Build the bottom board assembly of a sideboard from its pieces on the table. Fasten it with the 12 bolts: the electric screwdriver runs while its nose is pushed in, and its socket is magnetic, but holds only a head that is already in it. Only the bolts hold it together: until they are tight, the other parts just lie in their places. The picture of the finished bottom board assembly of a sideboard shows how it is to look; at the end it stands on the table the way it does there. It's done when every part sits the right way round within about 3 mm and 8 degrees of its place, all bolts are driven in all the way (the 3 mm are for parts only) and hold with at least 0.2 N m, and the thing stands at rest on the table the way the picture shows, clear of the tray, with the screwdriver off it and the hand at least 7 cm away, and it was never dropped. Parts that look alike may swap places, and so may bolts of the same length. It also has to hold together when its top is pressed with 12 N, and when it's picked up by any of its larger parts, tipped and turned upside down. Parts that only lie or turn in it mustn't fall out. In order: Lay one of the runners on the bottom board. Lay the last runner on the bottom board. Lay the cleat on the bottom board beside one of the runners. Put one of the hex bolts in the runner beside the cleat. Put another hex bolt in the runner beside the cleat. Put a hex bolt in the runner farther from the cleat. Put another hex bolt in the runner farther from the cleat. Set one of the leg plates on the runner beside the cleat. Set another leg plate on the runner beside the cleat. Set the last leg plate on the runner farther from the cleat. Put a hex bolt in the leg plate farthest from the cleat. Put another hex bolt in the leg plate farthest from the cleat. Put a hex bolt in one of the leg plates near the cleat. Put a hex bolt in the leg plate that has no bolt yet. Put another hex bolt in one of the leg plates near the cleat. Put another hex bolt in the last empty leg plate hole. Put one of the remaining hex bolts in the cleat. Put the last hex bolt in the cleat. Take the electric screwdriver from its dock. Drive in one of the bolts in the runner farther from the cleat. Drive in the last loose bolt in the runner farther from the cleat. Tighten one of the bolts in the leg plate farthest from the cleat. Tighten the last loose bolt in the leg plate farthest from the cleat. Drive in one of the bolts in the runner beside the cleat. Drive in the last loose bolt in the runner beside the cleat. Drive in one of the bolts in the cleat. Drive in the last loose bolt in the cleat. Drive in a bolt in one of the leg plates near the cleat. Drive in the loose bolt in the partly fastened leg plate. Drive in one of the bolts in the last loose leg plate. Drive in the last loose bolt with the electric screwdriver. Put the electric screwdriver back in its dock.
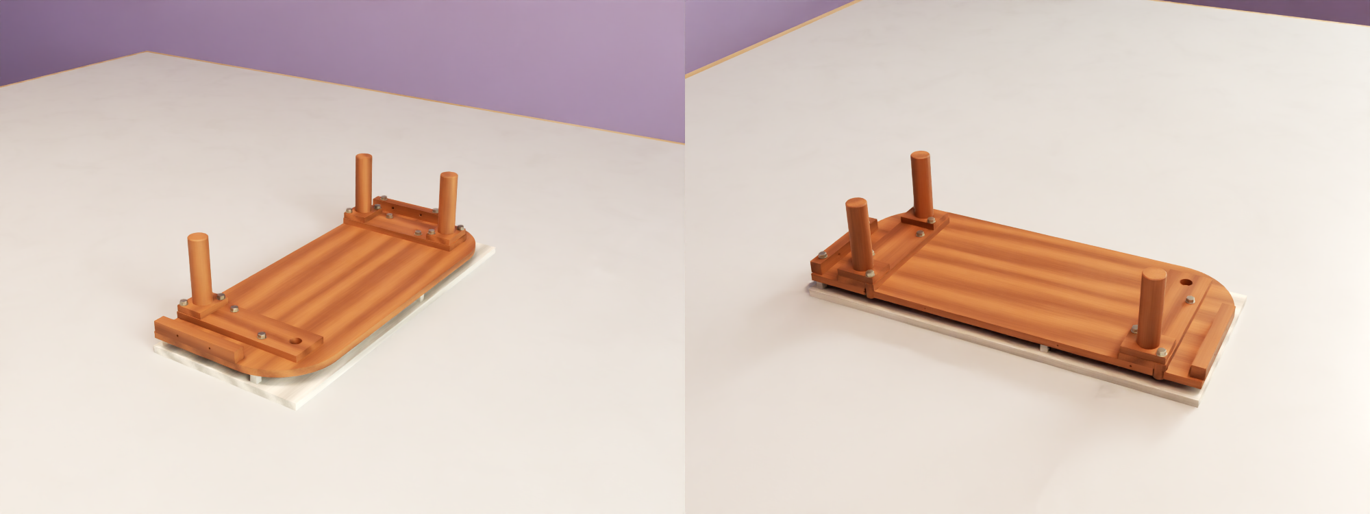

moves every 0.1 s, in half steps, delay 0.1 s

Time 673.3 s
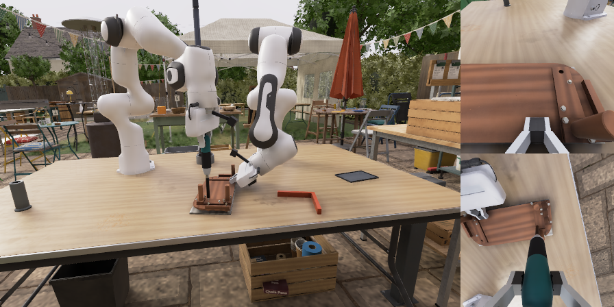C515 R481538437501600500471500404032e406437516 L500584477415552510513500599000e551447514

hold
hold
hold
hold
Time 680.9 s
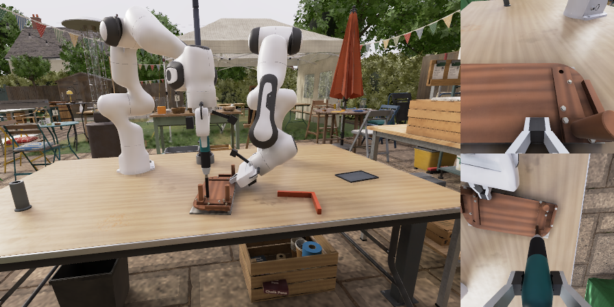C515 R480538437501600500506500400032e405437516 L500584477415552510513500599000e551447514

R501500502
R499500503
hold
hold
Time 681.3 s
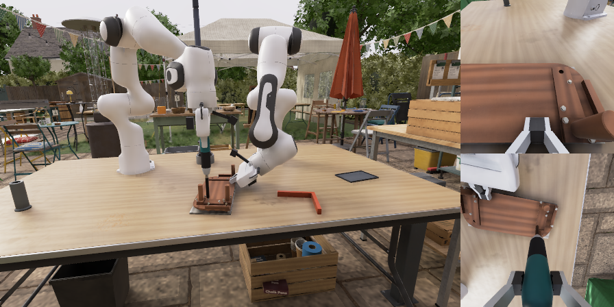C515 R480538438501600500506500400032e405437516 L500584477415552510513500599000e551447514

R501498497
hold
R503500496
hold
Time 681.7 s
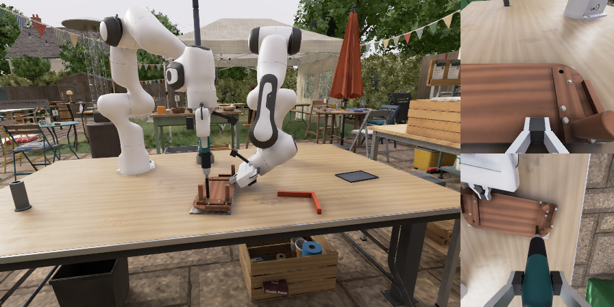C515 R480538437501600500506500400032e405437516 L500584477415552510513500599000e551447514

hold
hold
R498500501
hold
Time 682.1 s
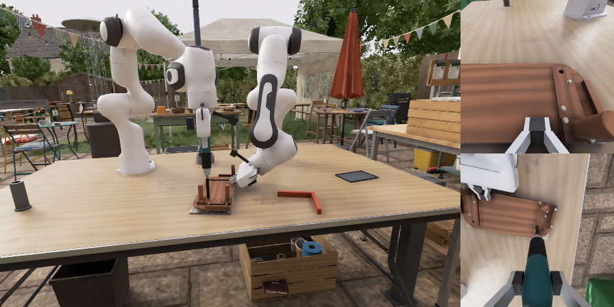C515 R480538437501600500506500400032e405437515 L500584477415552510513500599000e551447514

hold
hold
hold
hold
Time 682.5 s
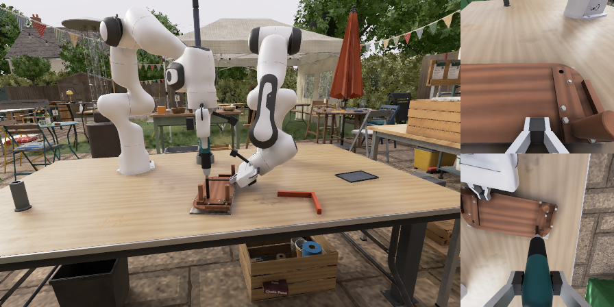C515 R480538437501600500506500400032e405437515 L500584477415552510513500599000e551447514

hold
hold
hold
hold
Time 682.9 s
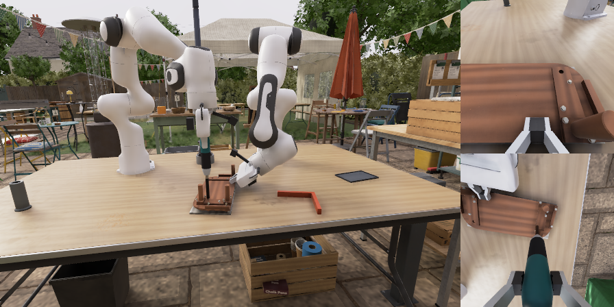C515 R480538437501600500506500400032e405437515 L500584477415552510513500599000e551447514

hold
hold
R502498499
hold
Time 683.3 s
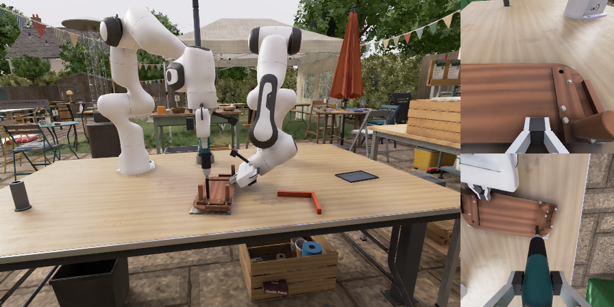C515 R480538437501600500506500400032e405437515 L500584477415552510513500599000e551447514

R502500499
R500502500
R500504500
R500506500
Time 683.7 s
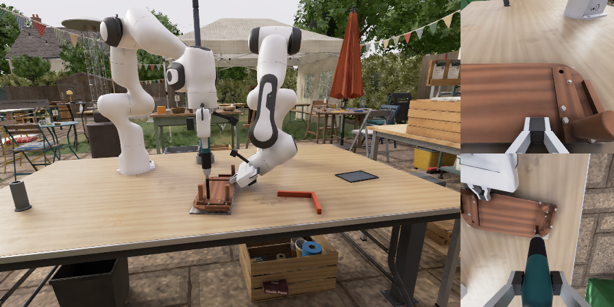C515 R480538437501600500506500400032e405437515 L500584477415552510513500599000e551447514

R500506500
R498508501
R498508501
R500508500
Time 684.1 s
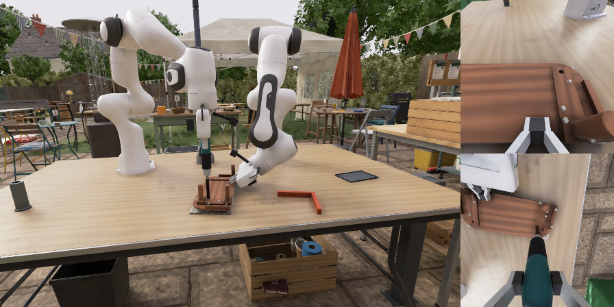C515 R480539437501600500506500400032e405437515 L500584477415552510513500599000e551447514

R500508500
hold
R498508501
hold
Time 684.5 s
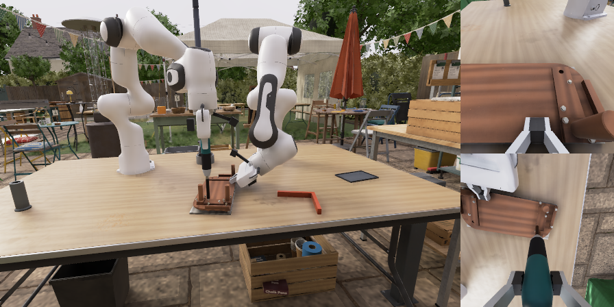C515 R481539437501600500506500400032e405437515 L500584477415552510513500599000e551447514

R498508501
hold
hold
hold
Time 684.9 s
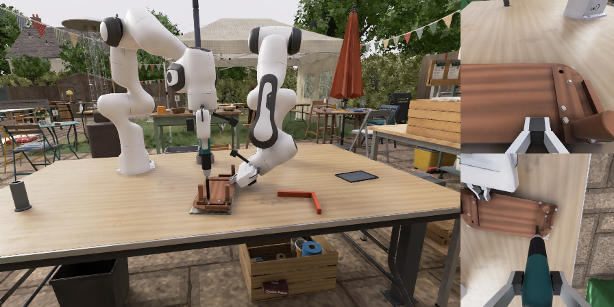C515 R480539437501600500506500400032e405437515 L500584477415552510513500599000e551447514

hold
hold
hold
R500508500
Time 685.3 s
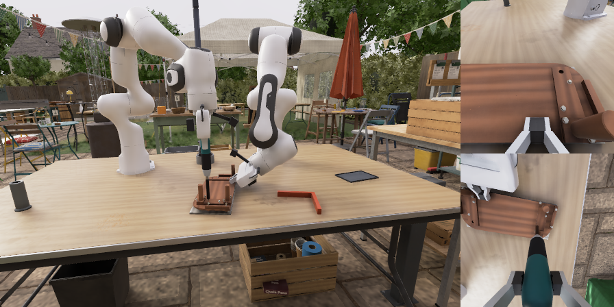C515 R480539437501600500506500400032e405437515 L500584477415552510513500599000e551447514

R501510502
hold
hold
R498508501
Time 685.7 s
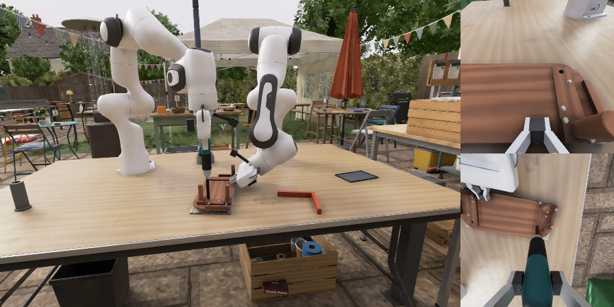C515 R481539437500600500506500400032e406437515 L500584477415552510513500599000e551447514

hold
R498510501
hold
hold
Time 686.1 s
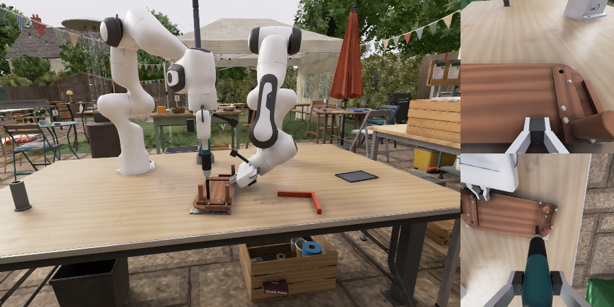C515 R481540437501600500506500400032e405437515 L500584477415552510513500599000e551447514

hold
hold
hold
R500510500
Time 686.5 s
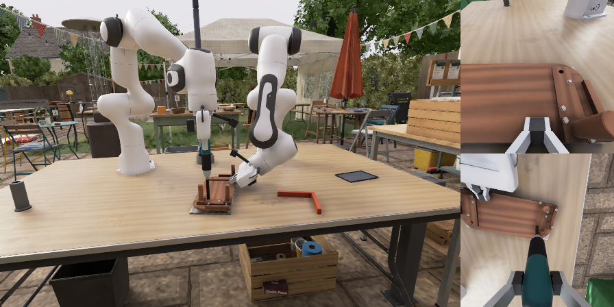C515 R481540437501600500506500400032e405437515 L500584477415552510513500599000e551447514

hold
hold
hold
hold
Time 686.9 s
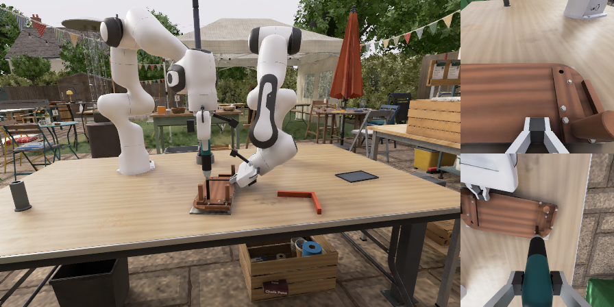C515 R481540437500600500506500400032e406438514 L500584477415552510513500599000e551447514

hold
hold
hold
R498508501
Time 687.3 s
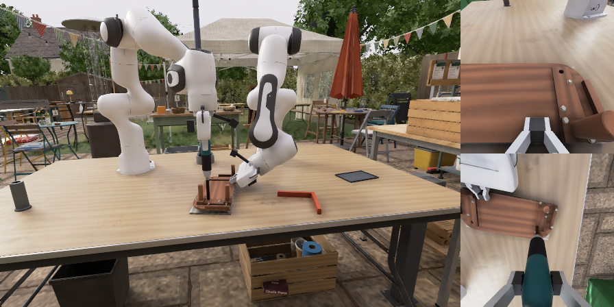C515 R481540437500600500506500400032e406438514 L500584477415552510513500599000e551447514

hold
hold
R498508501
hold
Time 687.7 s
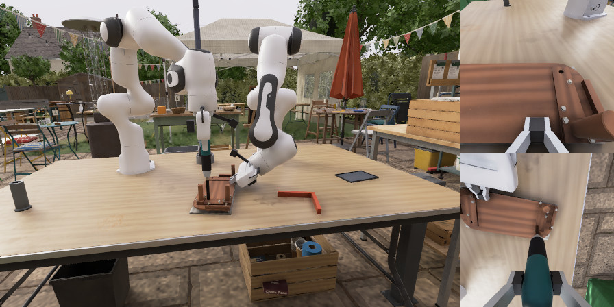C515 R480540437501600500506500400032e406438514 L500584477415552510513500599000e551447514

R500508500
R500508500
hold
hold
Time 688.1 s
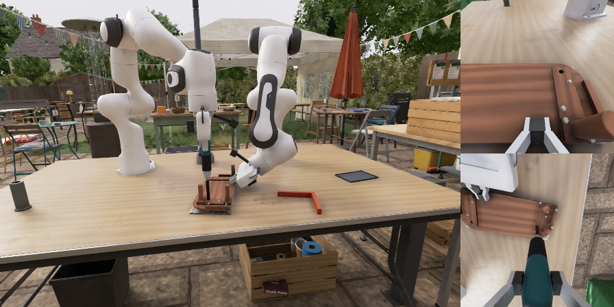C515 R481540437501600500506500400032e406438514 L500584477415552510513500599000e551447514

R498508501
hold
hold
R501508502
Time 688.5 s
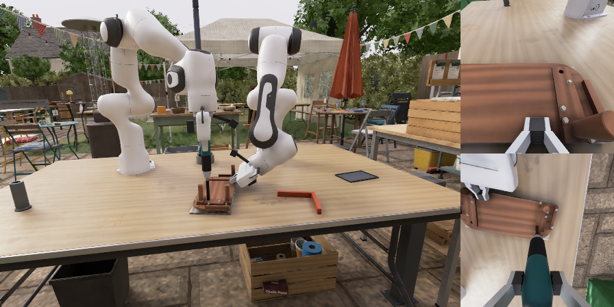C515 R480541437501600500506500400032e406438514 L500584477415552510513500599000e551447514

hold
hold
R498508501500502500500
hold
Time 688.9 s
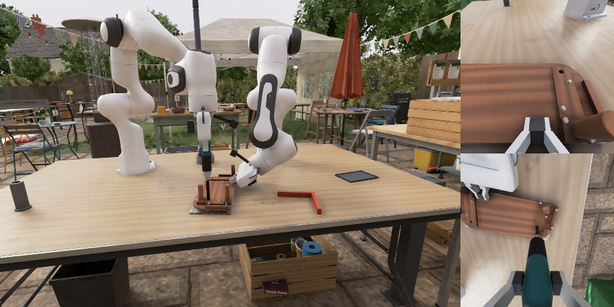C515 R481541437500600500506500400032e406438514 L500584477415552510513500599000e551447514

hold
hold
hold
hold
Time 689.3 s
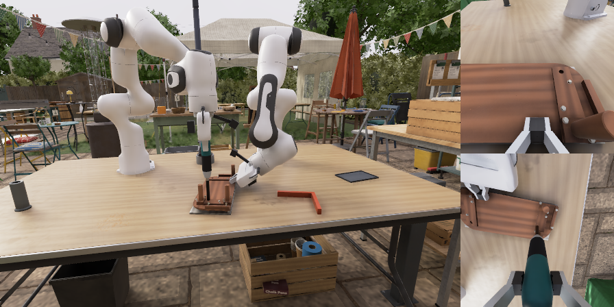C515 R481541437500600500506500400032e406438514 L500584477415552510513500599000e551447514

hold
hold
hold
hold
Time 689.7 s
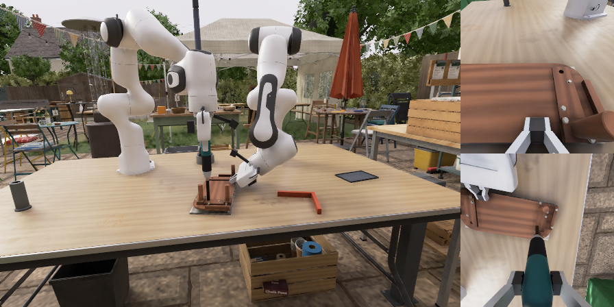C515 R481541437500600500505500400032e406438514 L500584477415552510513500599000e551447514

hold
hold
hold
hold
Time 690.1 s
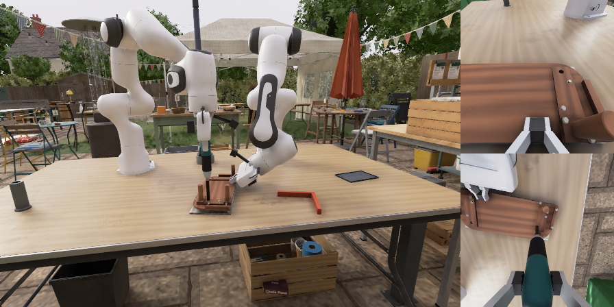C515 R481541437500600500505500400032e406438514 L500584477415552510513500599000e551447514

hold
hold
hold
hold
